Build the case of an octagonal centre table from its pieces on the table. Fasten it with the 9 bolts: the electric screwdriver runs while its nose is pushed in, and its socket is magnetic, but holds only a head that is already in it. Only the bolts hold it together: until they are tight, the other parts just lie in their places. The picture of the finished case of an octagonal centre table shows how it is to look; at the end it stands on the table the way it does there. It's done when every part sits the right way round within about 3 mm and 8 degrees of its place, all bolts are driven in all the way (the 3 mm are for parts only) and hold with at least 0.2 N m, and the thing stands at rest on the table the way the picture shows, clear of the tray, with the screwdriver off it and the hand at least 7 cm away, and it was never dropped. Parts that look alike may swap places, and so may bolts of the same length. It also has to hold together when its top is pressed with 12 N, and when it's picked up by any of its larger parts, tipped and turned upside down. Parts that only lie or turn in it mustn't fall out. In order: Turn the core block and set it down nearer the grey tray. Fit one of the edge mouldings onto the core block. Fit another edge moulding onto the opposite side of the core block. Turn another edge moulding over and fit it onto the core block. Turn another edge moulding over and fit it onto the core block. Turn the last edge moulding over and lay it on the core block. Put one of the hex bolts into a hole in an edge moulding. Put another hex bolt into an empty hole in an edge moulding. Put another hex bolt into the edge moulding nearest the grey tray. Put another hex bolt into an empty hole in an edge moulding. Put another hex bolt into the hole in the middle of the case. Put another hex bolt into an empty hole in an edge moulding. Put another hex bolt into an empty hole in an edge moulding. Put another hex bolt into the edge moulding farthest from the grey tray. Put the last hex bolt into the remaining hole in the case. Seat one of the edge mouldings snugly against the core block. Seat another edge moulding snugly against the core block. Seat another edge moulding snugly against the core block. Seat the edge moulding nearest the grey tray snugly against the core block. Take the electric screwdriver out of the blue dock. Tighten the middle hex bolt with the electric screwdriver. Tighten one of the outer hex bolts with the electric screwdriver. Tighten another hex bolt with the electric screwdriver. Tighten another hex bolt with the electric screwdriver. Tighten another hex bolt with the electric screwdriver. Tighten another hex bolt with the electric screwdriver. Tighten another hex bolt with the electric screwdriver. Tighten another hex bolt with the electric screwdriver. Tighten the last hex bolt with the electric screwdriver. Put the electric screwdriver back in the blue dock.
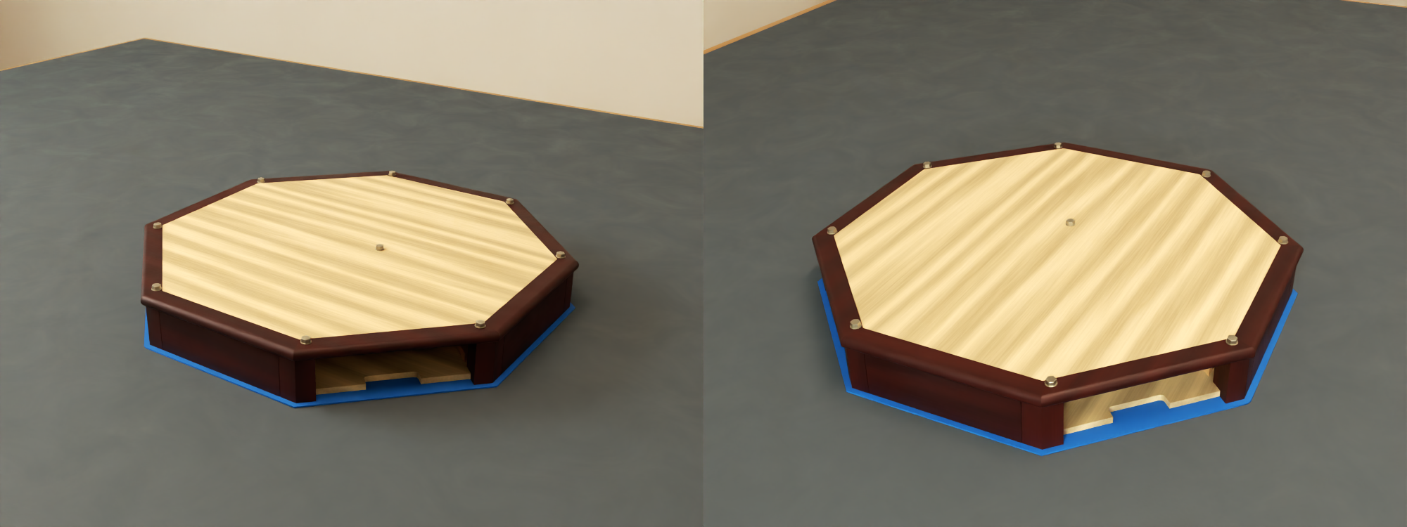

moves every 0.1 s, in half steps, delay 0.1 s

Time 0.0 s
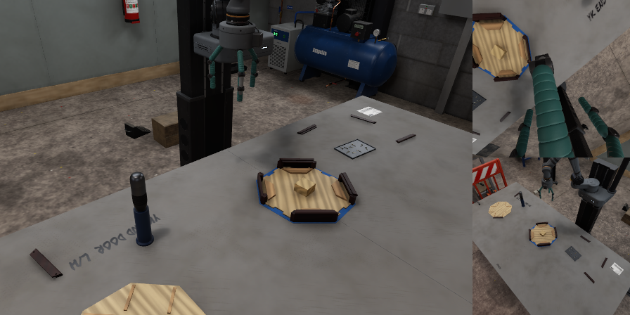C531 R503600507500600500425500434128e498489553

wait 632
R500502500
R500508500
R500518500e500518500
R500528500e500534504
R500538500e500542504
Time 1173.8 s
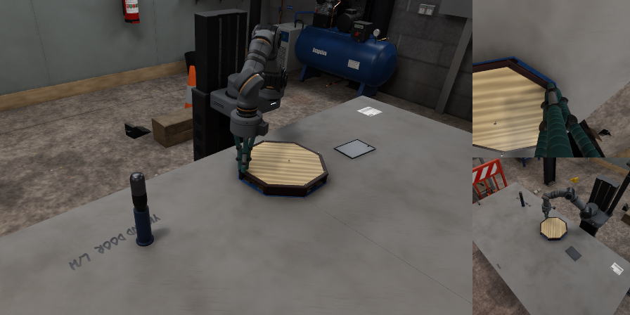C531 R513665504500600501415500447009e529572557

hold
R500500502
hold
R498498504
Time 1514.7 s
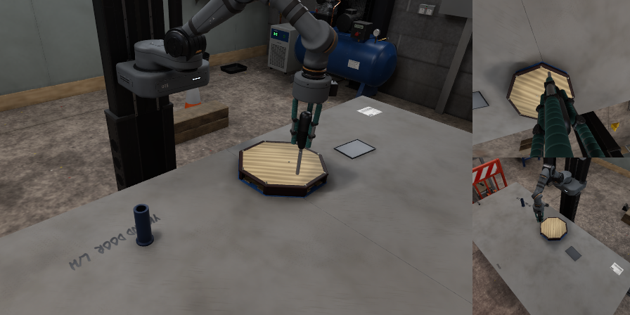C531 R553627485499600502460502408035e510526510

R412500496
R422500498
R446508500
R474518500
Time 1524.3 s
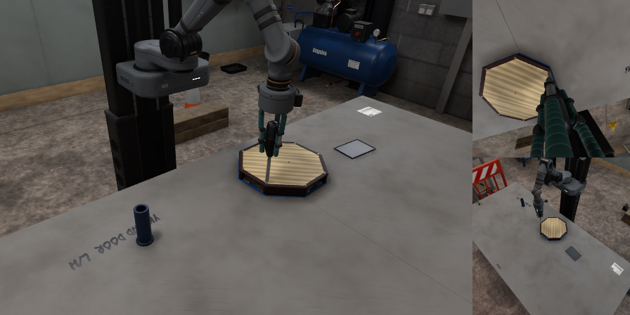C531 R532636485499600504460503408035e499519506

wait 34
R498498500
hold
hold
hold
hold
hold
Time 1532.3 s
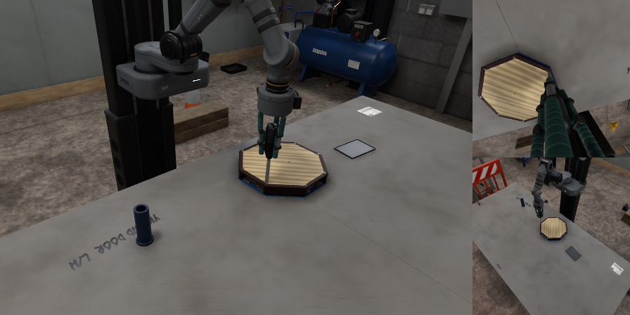C531 R532637486499600505460504408035e499521506

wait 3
R500506498
hold
R500506498
R498506500
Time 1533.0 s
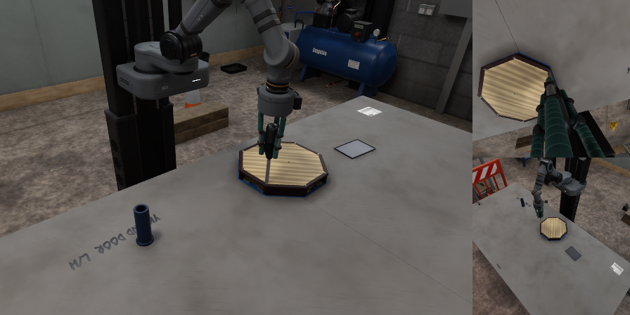C531 R532638486499600505460504408035e500521506

R500506500
R500506500
R500506500
R500506500
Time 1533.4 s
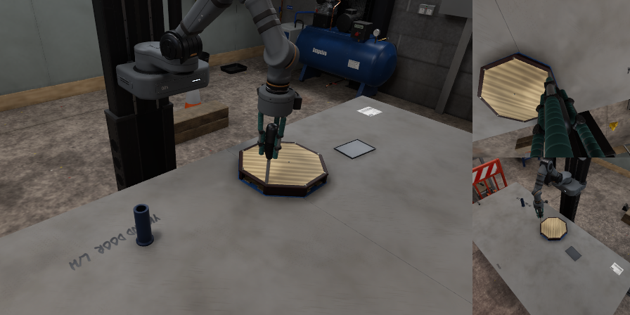C531 R532638486499600505460504409035e500521506

R500506500
hold
hold
R500506500
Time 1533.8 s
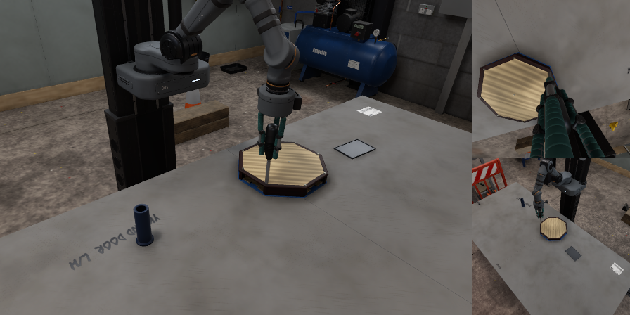C531 R532638486499600504460504409035e500521506

hold
R500506500
hold
R500506502
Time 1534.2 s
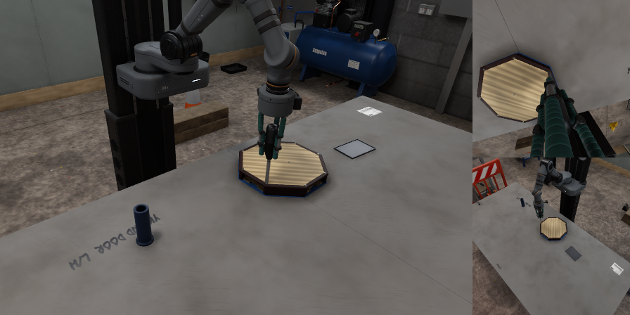C531 R532638486499600504460503409035e500521506

hold
R498506500
hold
hold
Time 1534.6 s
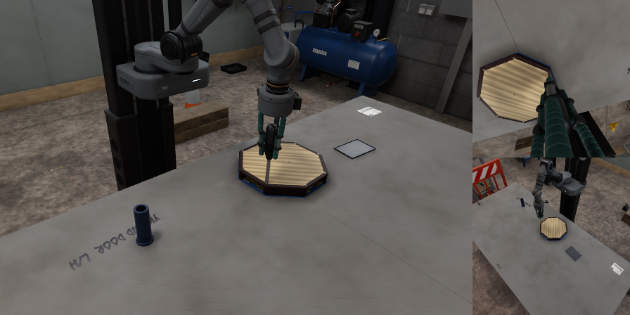C531 R532638486499600504460503408035e500521506

R500506500
hold
R502506500
hold
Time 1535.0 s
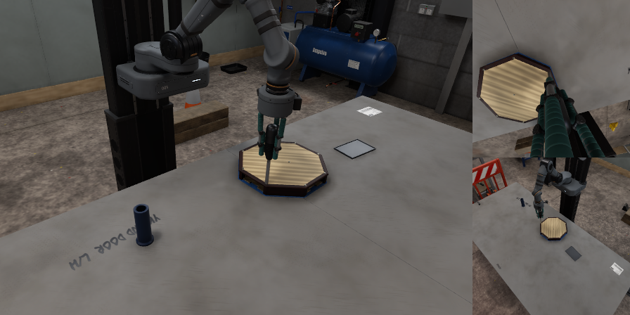C531 R532638486499600504460503408035e500521506

R500506500
hold
R498506502
R498506500
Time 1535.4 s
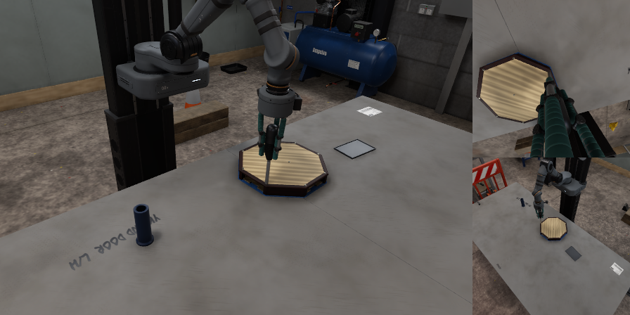C531 R532639486499600504460503408035e500521506

hold
R500506500
hold
R500506500
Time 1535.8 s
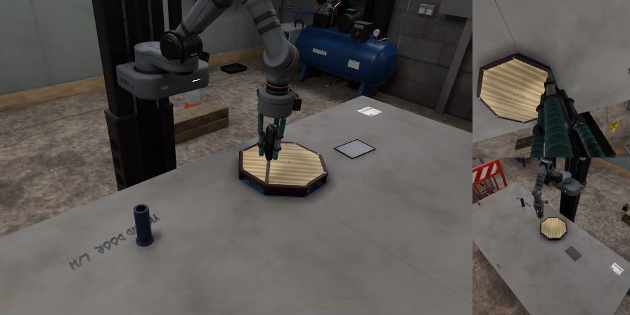C531 R532639486499600504460503408035e500521506

hold
R500506500
hold
R500506500
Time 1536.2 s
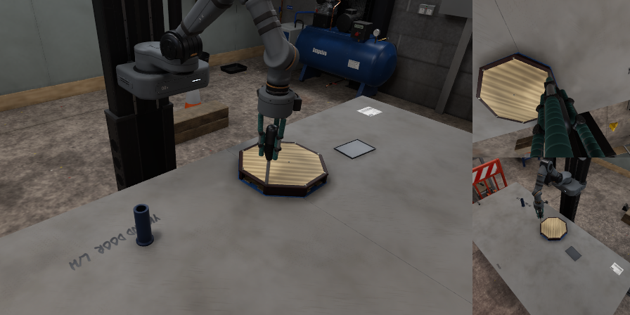C531 R532639486499600504460503408035e500521506

hold
R500506500
hold
R500506500
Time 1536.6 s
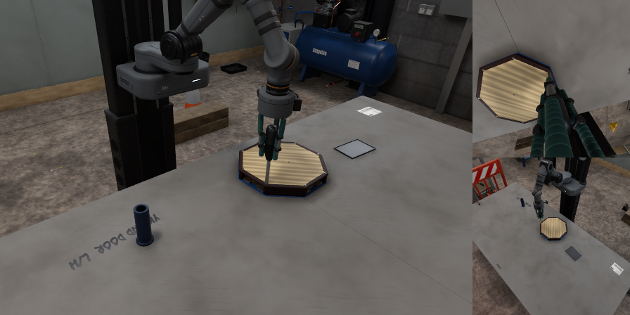C531 R532639486499600504460503408035e501521506

hold
R500506500
hold
R500508500
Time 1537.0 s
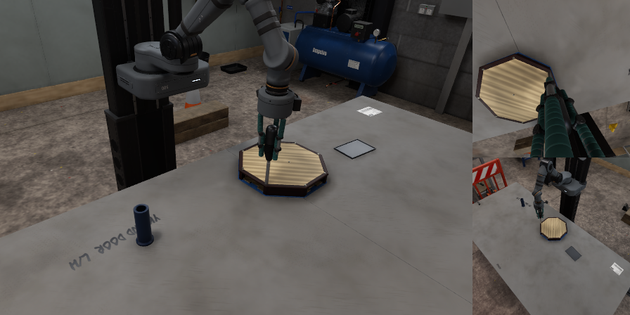C531 R532639486498600505461504408035e500521506

hold
R498502500
R500506500
R500506500
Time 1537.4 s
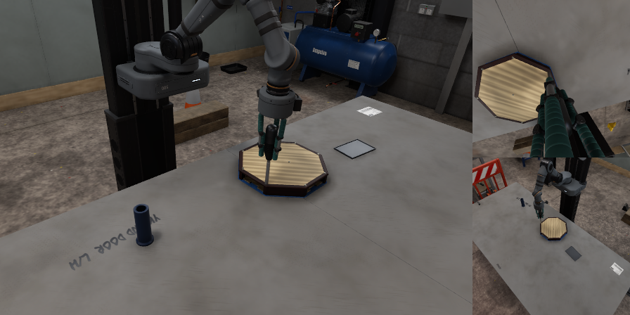C531 R532639486498600504461503408035e501522506

hold
hold
hold
hold
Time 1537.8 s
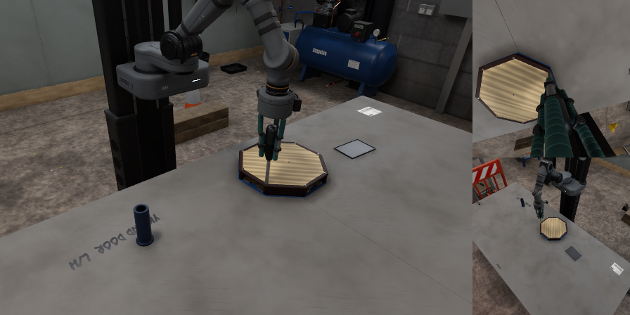C531 R532639486499600504461503408035e501522506

hold
hold
hold
hold
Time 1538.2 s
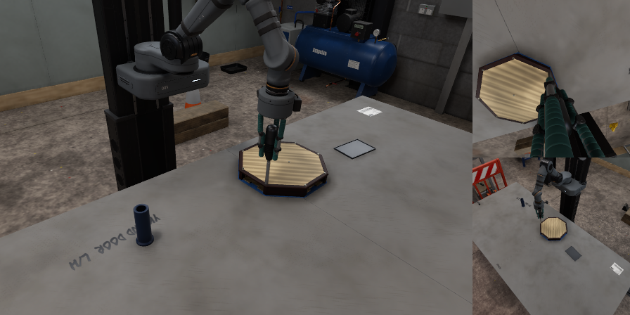C531 R532640486499600504460503408035e501522506

R500506500
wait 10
R500500500
R500494500
R500488500
R498478500
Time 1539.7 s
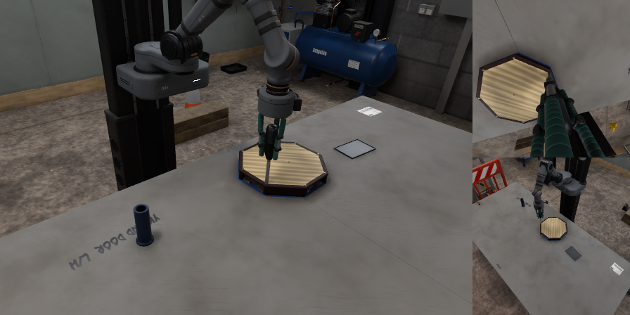C531 R532639486499600504460503408035e500521506

R496462502
R494450506
R487450515
R474460528
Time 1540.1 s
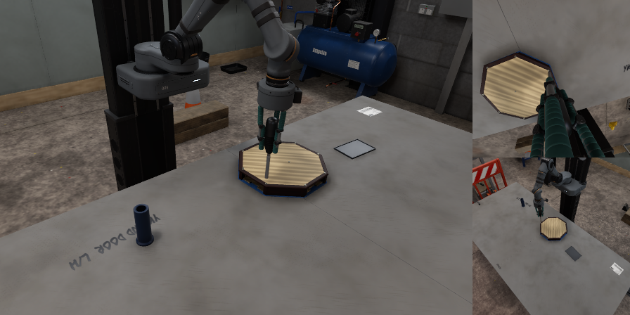C531 R531632486499600504460503409035e497518508

R457476543500500502500
R442490560e456474535
R440500563
R444504556
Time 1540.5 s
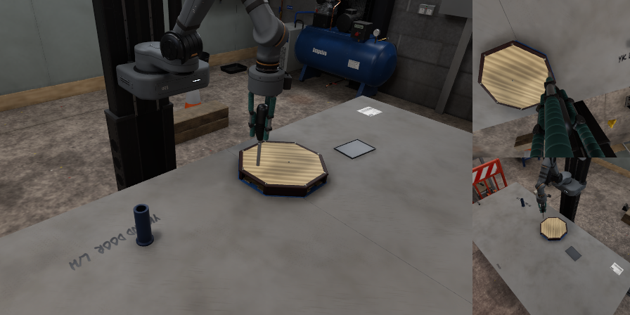C531 R523626495499600503460503408035e488511516

R461512541
R482520521
R494518506
hold
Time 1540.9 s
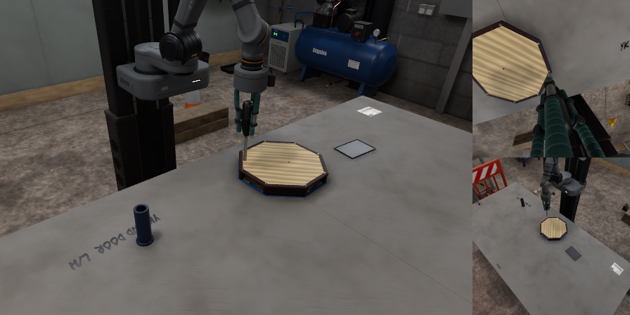C531 R514629504499600504460503409035e484508520

hold
hold
hold
hold
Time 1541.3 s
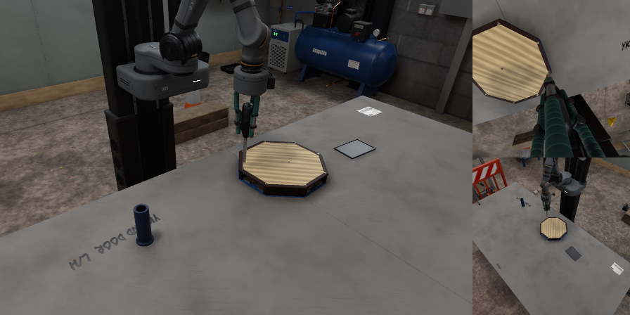C531 R514630505498600504460503409035e485509519

hold
hold
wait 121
R500500500
R498510502
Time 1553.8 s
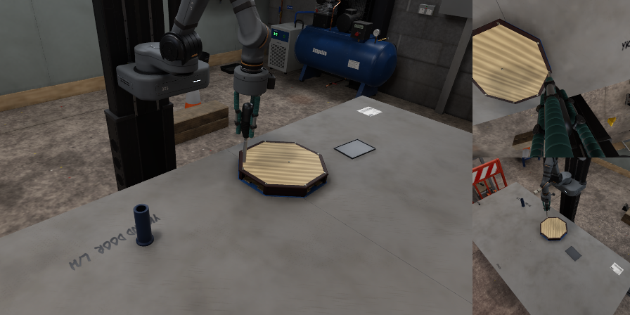C531 R514630504498600504460503409035e485509519

R496518504
R496520504
R498518504
R498512504
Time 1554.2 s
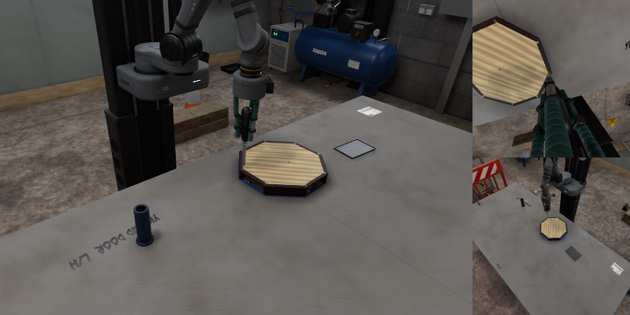C531 R513635505498600504460503409035e487510518

R500508502
hold
hold
hold
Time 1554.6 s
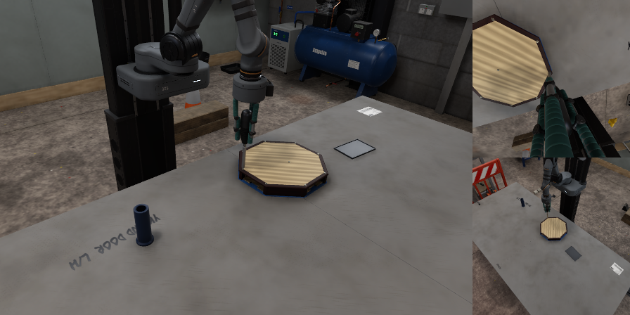C531 R513636505498600504460503409035e489511517

R498498500
hold
hold
hold
hold
hold
hold
hold
hold
hold
hold
hold
hold
hold
hold
hold
hold
hold
hold
hold
hold
hold
hold
hold
R500498502
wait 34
R500502500
R500508500e502510500
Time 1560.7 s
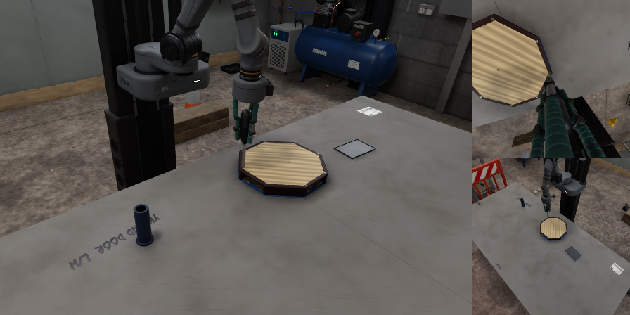C531 R513637506498600504460503408035e489511517

R500510500
R500508500e498512502
hold
hold
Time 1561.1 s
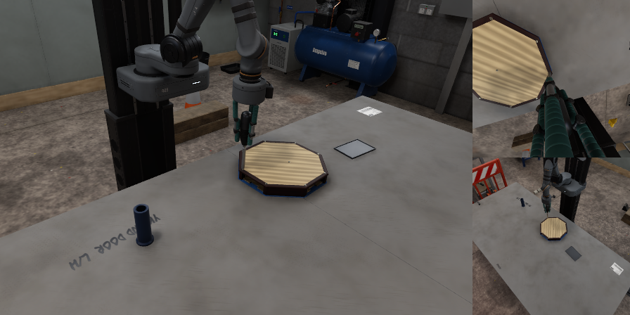C531 R513638506498600504460503408035e490513517

hold
hold
hold
hold
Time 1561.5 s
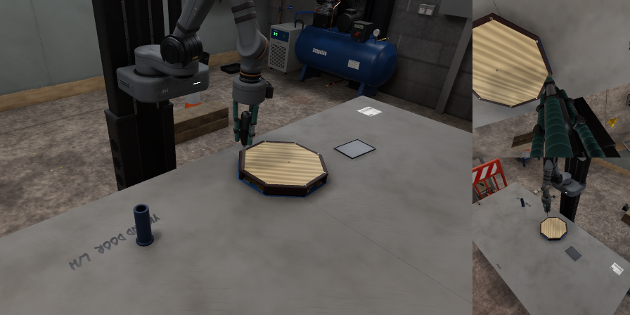C531 R513638506498600504460503408035e489513517

hold
hold
R500504500
R500506500
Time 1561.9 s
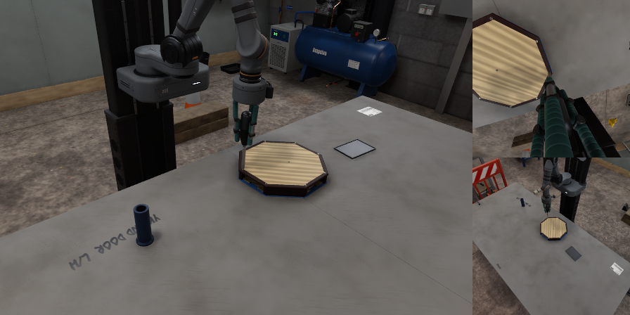C531 R513638506498600504460503408035e489513517

hold
hold
R500506500
hold
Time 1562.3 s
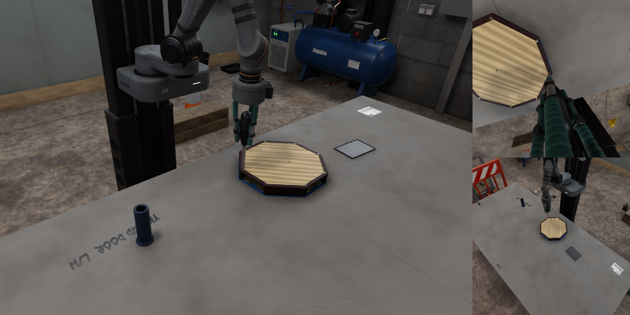C531 R513638506498600504460503408035e490513517

hold
hold
hold
R500504498
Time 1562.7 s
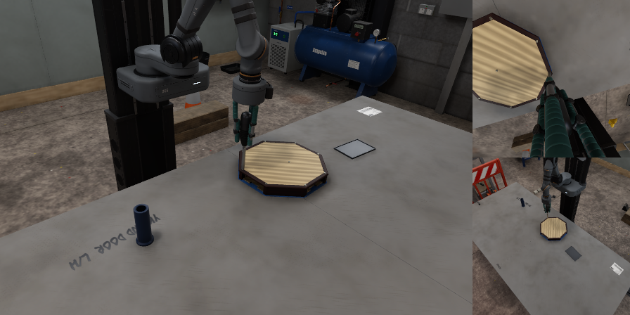C531 R513638506498600504460503408035e490513517

hold
R500506498
R500506500
hold
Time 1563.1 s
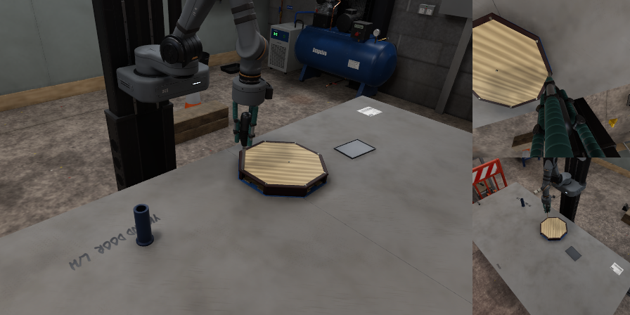C531 R513639506498600505460503409035e490513517

R500504502
hold
R500506500
hold
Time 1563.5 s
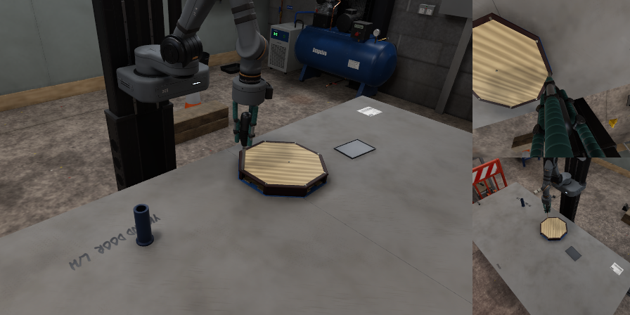C531 R513639506498600504460503408035e490513517

hold
R500504498
hold
hold
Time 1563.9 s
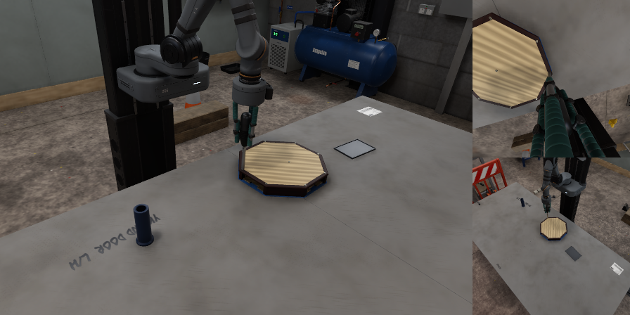C531 R513639506498600504460503408035e490514517

R500506500
hold
hold
R500504502
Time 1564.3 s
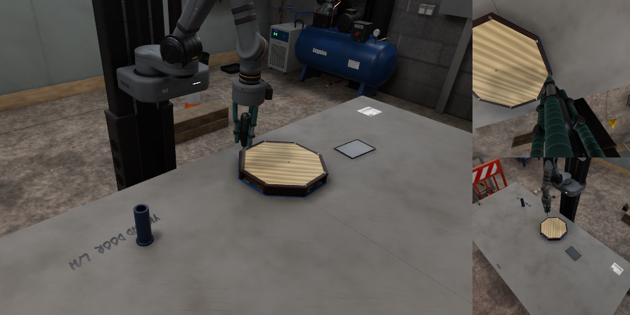C531 R513639506498600504460503408035e490514517

hold
R498506500
hold
R500504500
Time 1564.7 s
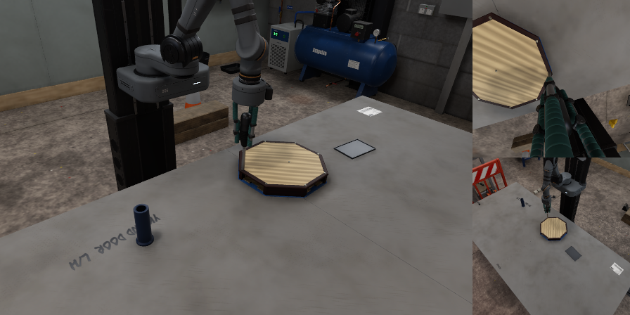C531 R513639506498600504460503408035e490514517

R500504500
R500506500
hold
hold
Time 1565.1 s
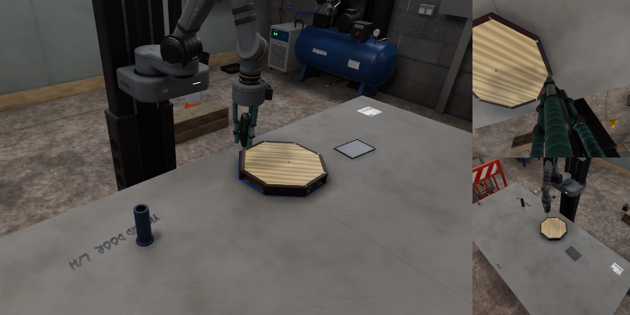C531 R513640506498600504460503408035e490514517

hold
hold
R500506500
hold
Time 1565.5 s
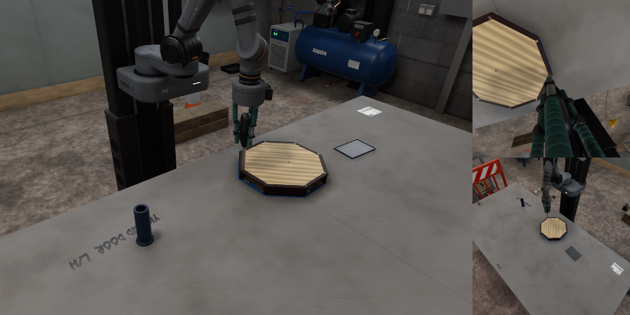C531 R513640506498600504460503408035e490514517

hold
R500506500
hold
R500502502
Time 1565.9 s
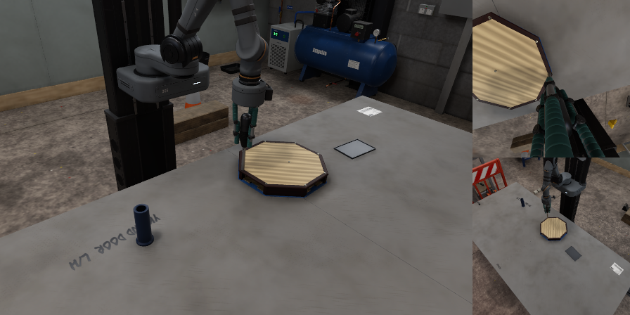C531 R513640506498600504461503408035e491514517

R498504500
R500508500
R500504500
hold
